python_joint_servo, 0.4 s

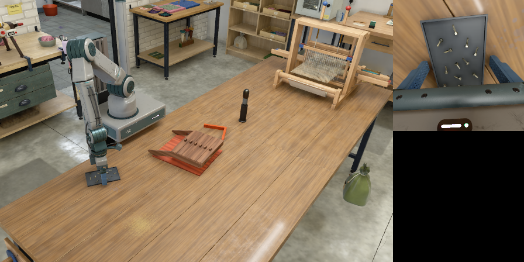R joints 74 40 20 130 -46 17 -75, 267 -314 776, 0 0 -100, 87 -49 0, 110. Torso joints 506. Base. Camera 1355 -1029 1863, -51 66 -55, 77 63 4
arm.servo_j([1.287, 0.691, 0.342, 2.266, -0.808, 0.304, -1.303])
arm.gripper.move(0.110)
torso.move(0.506)
base.move(0.000, 0.000, 0.000)

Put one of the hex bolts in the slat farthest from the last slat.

arm.servo_j([1.111, 0.587, 0.231, 2.309, -0.906, 0.310, -1.189])
arm.gripper.move(0.086)
